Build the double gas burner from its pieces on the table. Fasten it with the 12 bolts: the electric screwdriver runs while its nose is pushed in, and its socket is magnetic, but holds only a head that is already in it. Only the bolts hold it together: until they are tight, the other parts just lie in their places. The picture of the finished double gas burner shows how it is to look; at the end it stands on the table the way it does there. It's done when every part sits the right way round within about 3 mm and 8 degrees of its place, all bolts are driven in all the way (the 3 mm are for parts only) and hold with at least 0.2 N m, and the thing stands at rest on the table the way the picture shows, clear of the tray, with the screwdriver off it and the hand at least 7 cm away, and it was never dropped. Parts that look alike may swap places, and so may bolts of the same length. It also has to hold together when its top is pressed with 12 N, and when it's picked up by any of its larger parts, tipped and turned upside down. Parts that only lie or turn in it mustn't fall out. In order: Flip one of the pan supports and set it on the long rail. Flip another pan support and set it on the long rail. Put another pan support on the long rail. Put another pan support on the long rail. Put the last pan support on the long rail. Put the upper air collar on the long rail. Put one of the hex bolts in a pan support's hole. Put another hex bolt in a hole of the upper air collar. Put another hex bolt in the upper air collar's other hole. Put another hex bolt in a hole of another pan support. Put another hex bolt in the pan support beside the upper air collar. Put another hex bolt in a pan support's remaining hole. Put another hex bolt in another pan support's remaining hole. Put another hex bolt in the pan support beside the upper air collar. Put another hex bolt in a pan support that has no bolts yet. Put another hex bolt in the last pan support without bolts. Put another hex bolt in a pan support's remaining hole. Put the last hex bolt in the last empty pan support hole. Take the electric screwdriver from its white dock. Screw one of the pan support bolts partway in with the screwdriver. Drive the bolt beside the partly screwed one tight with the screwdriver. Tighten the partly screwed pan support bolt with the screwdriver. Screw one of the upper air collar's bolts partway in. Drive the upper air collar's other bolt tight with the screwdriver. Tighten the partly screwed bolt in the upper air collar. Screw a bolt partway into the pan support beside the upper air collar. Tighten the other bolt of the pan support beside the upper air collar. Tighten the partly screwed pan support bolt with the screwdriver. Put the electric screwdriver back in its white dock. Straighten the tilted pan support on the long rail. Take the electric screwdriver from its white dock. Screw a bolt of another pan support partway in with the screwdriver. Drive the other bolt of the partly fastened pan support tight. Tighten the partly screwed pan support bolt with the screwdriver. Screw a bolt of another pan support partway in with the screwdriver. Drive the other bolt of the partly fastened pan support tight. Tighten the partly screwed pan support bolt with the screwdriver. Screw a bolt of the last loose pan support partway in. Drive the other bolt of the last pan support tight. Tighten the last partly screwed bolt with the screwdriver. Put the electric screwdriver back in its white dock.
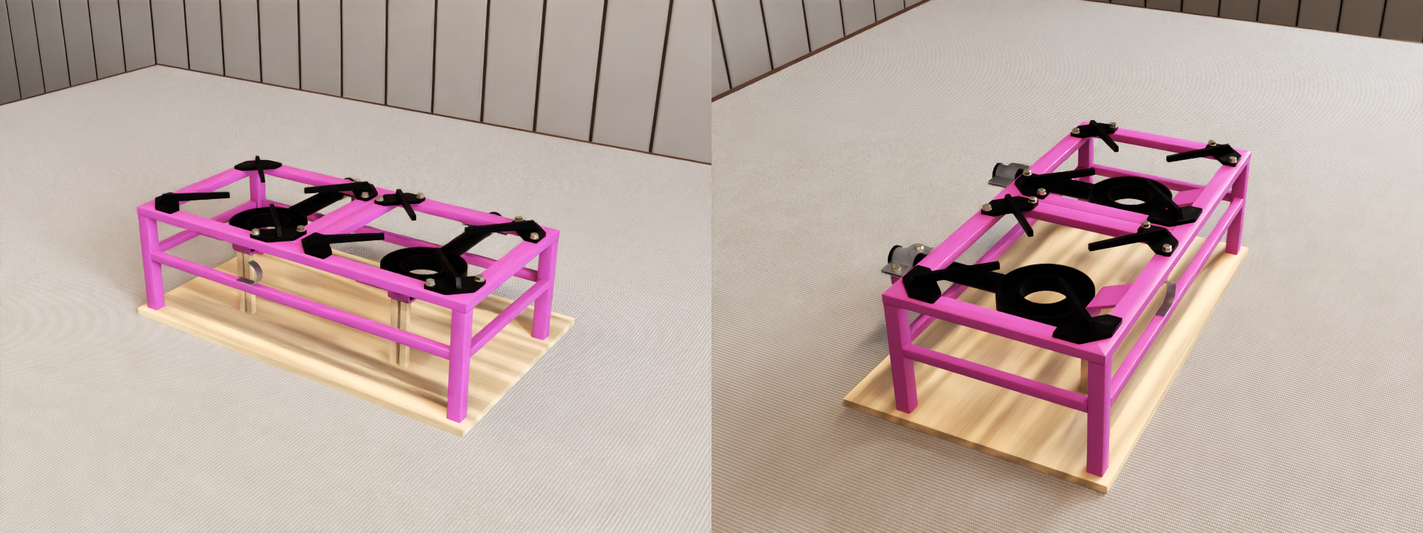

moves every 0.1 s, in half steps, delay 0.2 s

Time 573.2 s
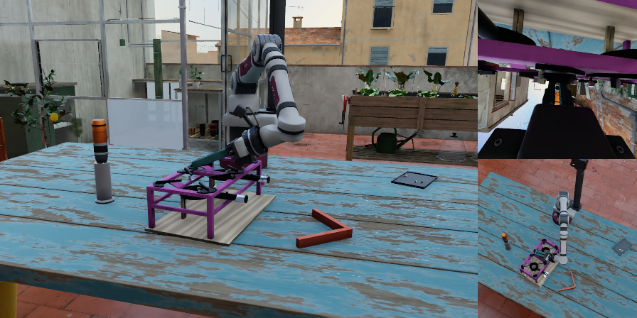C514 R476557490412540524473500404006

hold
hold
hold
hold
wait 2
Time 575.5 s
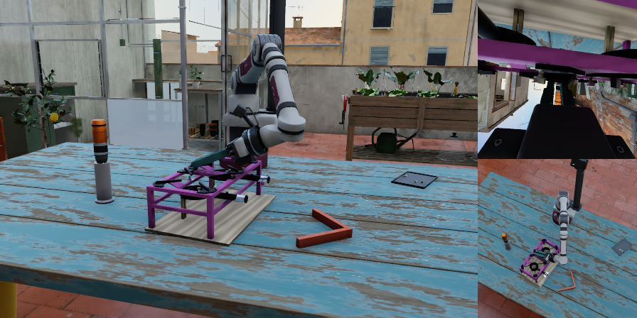C514 R476557490412540524473500404010

hold
hold
hold
hold
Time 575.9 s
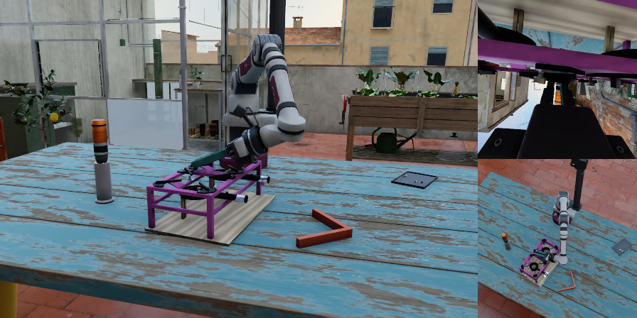C514 R476557490412540524473500404010

hold
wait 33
R502490501500502500500
R510468505498504499500
R529458515489510499504
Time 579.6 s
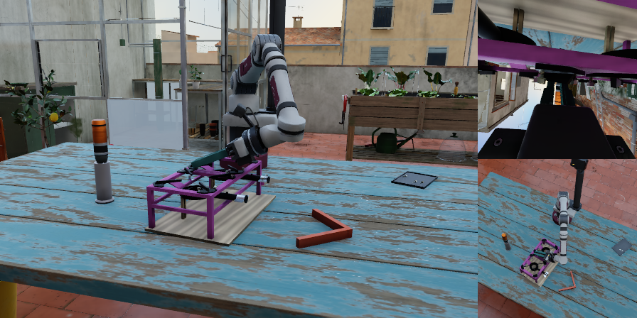C514 R476557490412540525473500404010

R561466530475522499500
R584480547466532499500
R591490555464536498500
R594496558464538498500
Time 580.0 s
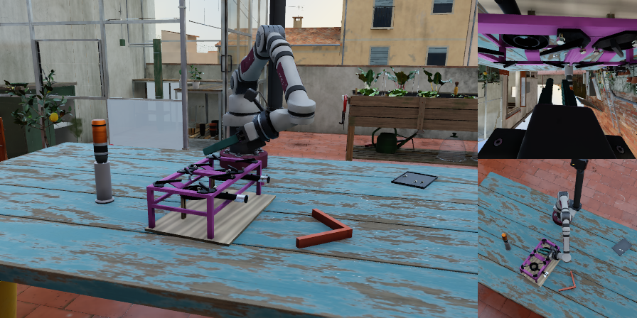C514 R485550495415545529462488408014

R597502555465540500500
R598506553465540500500
R597508549466540499500
R597510547467540501500
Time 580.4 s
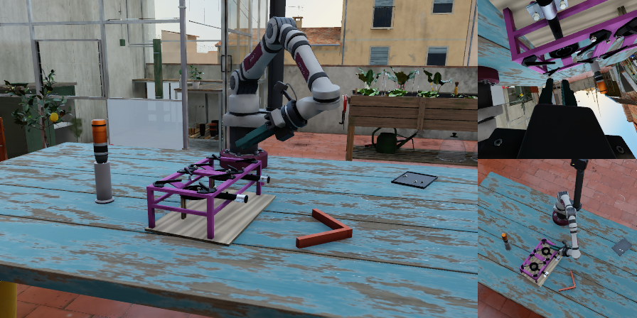C514 R506549507424554537440465428014

R599516549465542500500
R599522547465542500500
R599524542466540499500
R603526539468540497500
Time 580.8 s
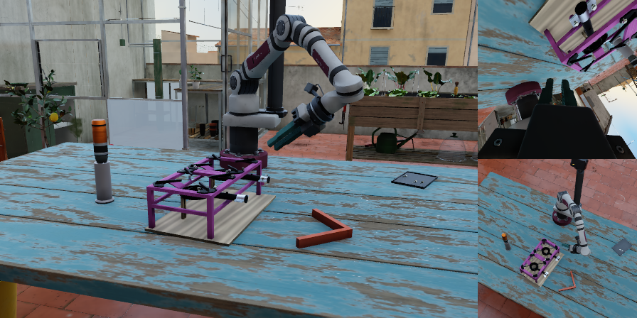C514 R527552517435564541424449460014

R605524539467542495500
R604524537469542494500
R604524535471542494500
R606524534473544493500
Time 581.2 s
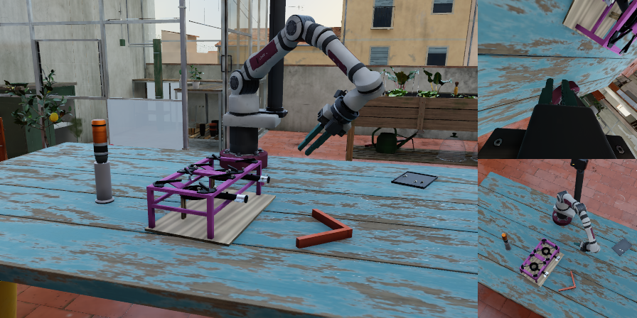C514 R550557525448575541417444497014

R606522536476544495500
R606522536476544495500
R604520537476544495500
R603520539476546496500
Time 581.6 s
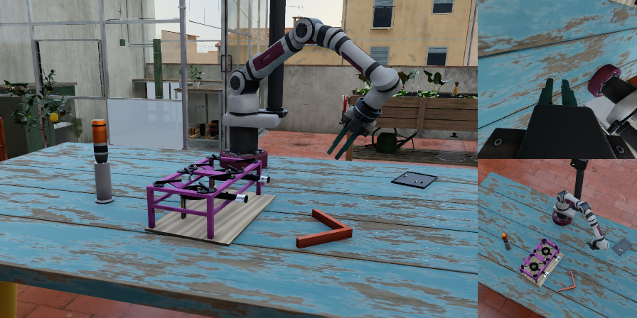C514 R573562533462584539421449533014

R601522542476546496500
R600524544476548496500
R598522543476548496500
R598520543476548495500
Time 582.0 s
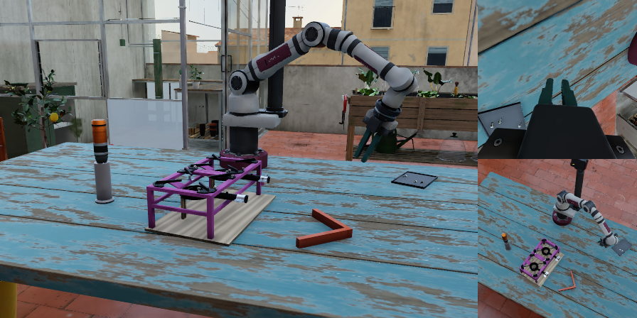C514 R595566542475591533437458566014

R602522544477546494500
R604524543479546492500
R596528545480544489500
R581528541482538488500
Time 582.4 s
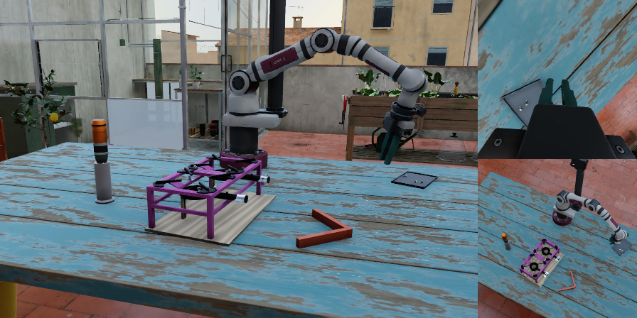C514 R616571551486596524464473589014

R561526532489530491500
R537522521494518493500
R517512508496508495500
hold
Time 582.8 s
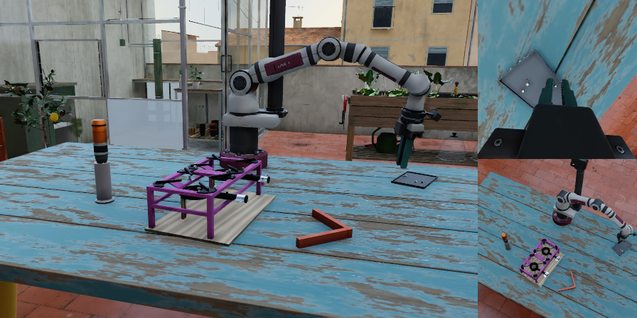C514 R631577559496599516487484598014

R502500499
hold
hold
hold
hold
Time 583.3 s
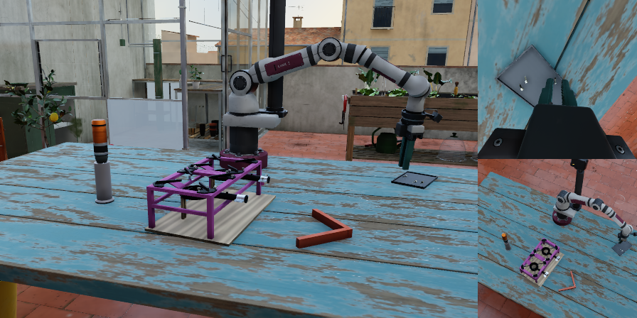C514 R633577559498599515488485598014

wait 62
R504502499
R512510497
R516516498
R515514502
R511512503500500500500
R509512502
